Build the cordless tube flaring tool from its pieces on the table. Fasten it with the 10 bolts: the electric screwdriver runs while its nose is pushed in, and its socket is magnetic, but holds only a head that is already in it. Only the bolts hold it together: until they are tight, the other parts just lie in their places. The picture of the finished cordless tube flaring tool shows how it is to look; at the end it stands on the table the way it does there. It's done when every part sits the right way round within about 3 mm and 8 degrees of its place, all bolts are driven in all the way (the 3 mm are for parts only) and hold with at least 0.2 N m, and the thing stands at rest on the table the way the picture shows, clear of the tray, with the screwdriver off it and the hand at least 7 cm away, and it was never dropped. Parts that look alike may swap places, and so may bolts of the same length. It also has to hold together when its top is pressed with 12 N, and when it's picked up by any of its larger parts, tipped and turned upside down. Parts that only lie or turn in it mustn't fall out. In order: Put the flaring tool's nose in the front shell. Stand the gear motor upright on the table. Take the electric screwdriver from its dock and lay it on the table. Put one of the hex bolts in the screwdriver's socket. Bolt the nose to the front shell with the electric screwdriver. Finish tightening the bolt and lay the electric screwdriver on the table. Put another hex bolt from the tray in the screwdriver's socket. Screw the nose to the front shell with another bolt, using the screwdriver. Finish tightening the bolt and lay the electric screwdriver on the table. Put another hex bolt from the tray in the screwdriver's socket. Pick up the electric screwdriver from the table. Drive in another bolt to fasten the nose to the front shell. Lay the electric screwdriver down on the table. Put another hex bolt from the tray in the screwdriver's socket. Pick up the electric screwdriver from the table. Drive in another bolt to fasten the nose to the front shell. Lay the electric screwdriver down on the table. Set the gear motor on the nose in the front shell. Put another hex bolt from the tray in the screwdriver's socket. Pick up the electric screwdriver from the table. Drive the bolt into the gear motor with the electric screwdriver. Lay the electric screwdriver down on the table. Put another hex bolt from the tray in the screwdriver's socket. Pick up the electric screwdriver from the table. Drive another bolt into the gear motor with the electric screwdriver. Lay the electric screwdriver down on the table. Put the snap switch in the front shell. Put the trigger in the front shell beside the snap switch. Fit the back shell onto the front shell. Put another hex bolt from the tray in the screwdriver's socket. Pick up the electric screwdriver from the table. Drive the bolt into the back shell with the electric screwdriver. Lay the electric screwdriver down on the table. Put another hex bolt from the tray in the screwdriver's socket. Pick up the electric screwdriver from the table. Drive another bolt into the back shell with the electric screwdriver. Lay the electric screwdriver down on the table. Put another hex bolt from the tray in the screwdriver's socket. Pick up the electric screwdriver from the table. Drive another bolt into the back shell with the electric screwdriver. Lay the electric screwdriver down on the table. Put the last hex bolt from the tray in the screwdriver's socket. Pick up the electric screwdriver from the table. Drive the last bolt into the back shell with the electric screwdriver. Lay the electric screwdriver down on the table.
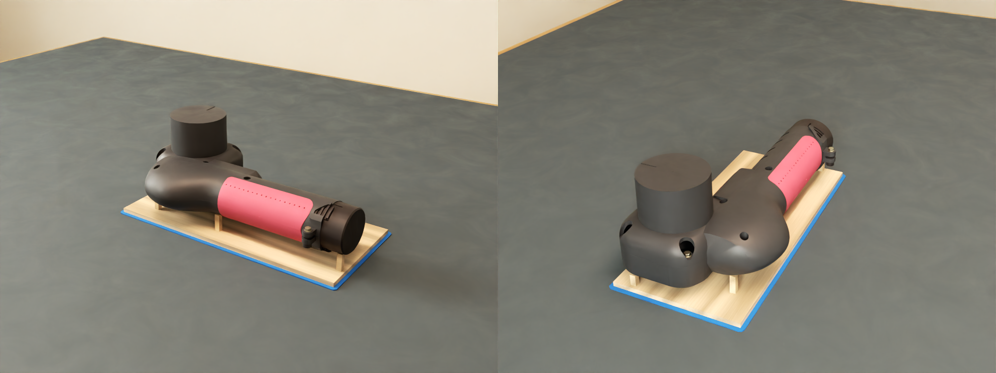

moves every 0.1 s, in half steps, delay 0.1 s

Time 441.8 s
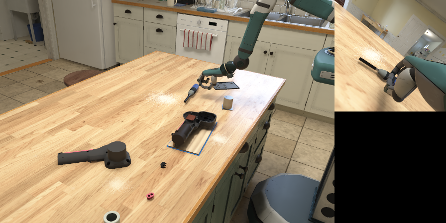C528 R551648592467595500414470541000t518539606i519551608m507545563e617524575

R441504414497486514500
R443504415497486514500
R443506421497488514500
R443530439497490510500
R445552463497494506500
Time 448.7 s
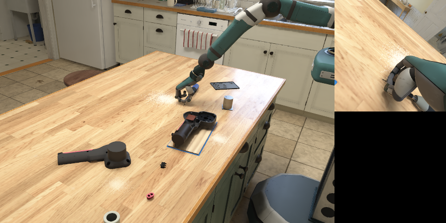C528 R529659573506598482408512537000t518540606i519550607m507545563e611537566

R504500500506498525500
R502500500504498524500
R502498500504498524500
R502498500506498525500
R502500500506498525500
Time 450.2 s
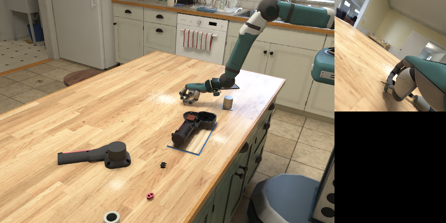C528 R529658574453588495416456531000t518540606i519550607m507545563e610543566

hold
Ri501496498
Rt500503498
R500500498i500497498
R499498492500498500500m500500501
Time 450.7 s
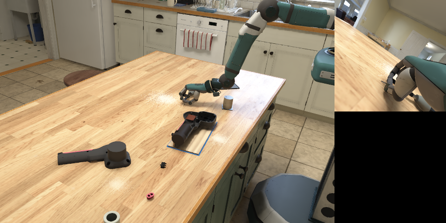C528 R529659574453588495415456531000t518540606i520550607m507545563e610543566

R497498490
Ri501497499m500499501
Rm500499501
hold
Rm500500501
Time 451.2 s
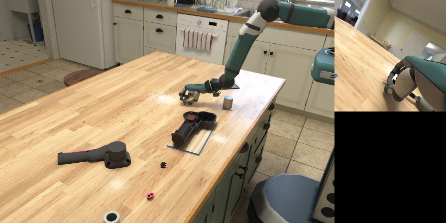C528 R528659573453588495415456530000t518540606i520550607m507544564e610543565

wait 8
Ri500498499
Rt501503499m500500501
Rt500500499i499502499m500499503
Rt500496500i499507500m500499507
Rt500494500i499510500m500499508
Ri499508501
Rt500496500
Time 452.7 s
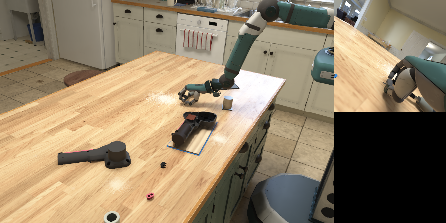C528 R528659573453588495415456530000t518536606i519558607m507543573e610543565

hold
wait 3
R500498500
R502492500
R504486500
hold
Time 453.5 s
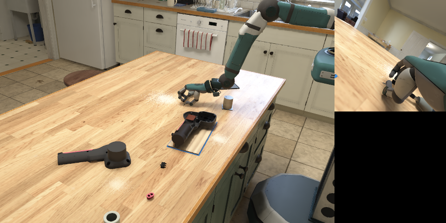C528 R528658573453588495415456530003t518533606i518561608m507543574e610542565

R500496500
hold
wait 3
R500494502
R503476510500502500500
R510458525500504496500
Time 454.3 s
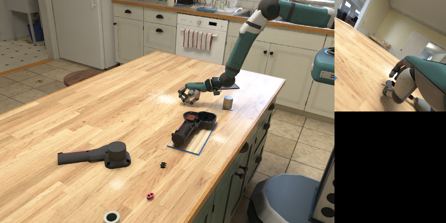C528 R528656573453588495415456530003t518533606i518561608m507543574e610539566

R517450552503506486500
R521452574506508474500
R526464589505508464500
R528476593504506460500
R528482595502506458500
